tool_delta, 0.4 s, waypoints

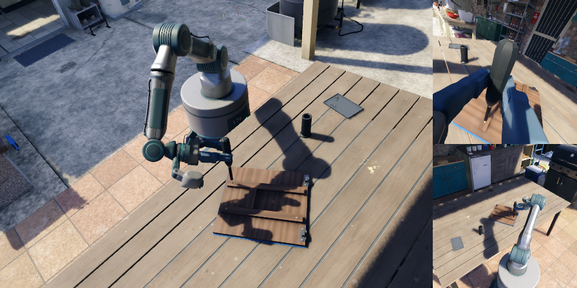R -81 811 707, 96 29 1, 1 1 -100, 29. Base. Camera 1770, -11 72 69, 99 15 0

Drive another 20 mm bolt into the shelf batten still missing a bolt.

R495499502500500500471
